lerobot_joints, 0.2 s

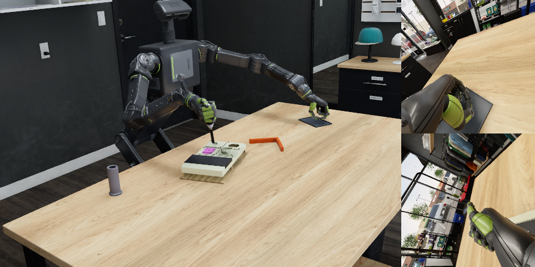R joints 36 43 -13 91 12 -41 140, 682 -418 267, 92 38 8, 39 -86 -33, 0, tips 54 100 77, 22 32 65, 5 28 63, -11 27 62, -27 37 70. L joints 75 30 -86 48 51 -47 69, 725 297 20, 16 -16 -97, -85 -52 -5, 0, tips 17 -38 106, 20 -51 108, 7 -44 67, -10 -41 60, -21 -41 54. Torso joints 337. Base. Camera 1712 -1724 731, -62 71 -32, 76 64 -6
{"right_j1.pos": 35.7, "right_j2.pos": 42.8, "right_j3.pos": -12.7, "right_j4.pos": 90.6, "right_j5.pos": 12.4, "right_j6.pos": -41.4, "right_j7.pos": 140.1, "right_grip.pos": 0, "right_thumb_x.pos": 54.2, "right_thumb_y.pos": 99.6, "right_thumb_z.pos": 77.4, "right_index_x.pos": 21.9, "right_index_y.pos": 31.7, "right_index_z.pos": 64.9, "right_middle_x.pos": 5.1, "right_middle_y.pos": 28.0, "right_middle_z.pos": 63.1, "right_ring_x.pos": -11.2, "right_ring_y.pos": 26.7, "right_ring_z.pos": 61.6, "right_little_x.pos": -27.4, "right_little_y.pos": 37.2, "right_little_z.pos": 69.9, "left_j1.pos": 74.9, "left_j2.pos": 29.7, "left_j3.pos": -85.6, "left_j4.pos": 47.9, "left_j5.pos": 51.0, "left_j6.pos": -47.0, "left_j7.pos": 69.2, "left_grip.pos": 0, "left_thumb_x.pos": 17.4, "left_thumb_y.pos": -38.4, "left_thumb_z.pos": 106.1, "left_index_x.pos": 19.5, "left_index_y.pos": -51.1, "left_index_z.pos": 108.1, "left_middle_x.pos": 6.6, "left_middle_y.pos": -44.3, "left_middle_z.pos": 67.2, "left_ring_x.pos": -9.9, "left_ring_y.pos": -41.0, "left_ring_z.pos": 60.2, "left_little_x.pos": -21.4, "left_little_y.pos": -40.5, "left_little_z.pos": 54.3, "t1.pos": 337.0, "forward.pos": 0.0, "left.pos": 0.0, "turn_left.pos": 0.0}

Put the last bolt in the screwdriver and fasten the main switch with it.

{"right_j1.pos": 39.0, "right_j2.pos": 40.2, "right_j3.pos": -14.6, "right_j4.pos": 89.8, "right_j5.pos": 15.9, "right_j6.pos": -42.8, "right_j7.pos": 139.9, "right_grip.pos": 0, "right_thumb_x.pos": 54.3, "right_thumb_y.pos": 99.6, "right_thumb_z.pos": 77.3, "right_index_x.pos": 21.5, "right_index_y.pos": 34.8, "right_index_z.pos": 61.6, "right_middle_x.pos": 5.1, "right_middle_y.pos": 32.9, "right_middle_z.pos": 57.6, "right_ring_x.pos": -11.6, "right_ring_y.pos": 29.8, "right_ring_z.pos": 57.3, "right_little_x.pos": -27.5, "right_little_y.pos": 37.5, "right_little_z.pos": 68.4, "left_j1.pos": 74.2, "left_j2.pos": 35.0, "left_j3.pos": -85.6, "left_j4.pos": 55.3, "left_j5.pos": 56.7, "left_j6.pos": -41.3, "left_j7.pos": 56.1, "left_grip.pos": 0, "left_thumb_x.pos": 17.7, "left_thumb_y.pos": -41.0, "left_thumb_z.pos": 104.9, "left_index_x.pos": 20.2, "left_index_y.pos": -47.9, "left_index_z.pos": 106.8, "left_middle_x.pos": 6.6, "left_middle_y.pos": -44.4, "left_middle_z.pos": 67.2, "left_ring_x.pos": -10.0, "left_ring_y.pos": -41.3, "left_ring_z.pos": 60.0, "left_little_x.pos": -21.1, "left_little_y.pos": -40.5, "left_little_z.pos": 54.1, "t1.pos": 337.0, "forward.pos": 0.0, "left.pos": 0.0, "turn_left.pos": 0.0}
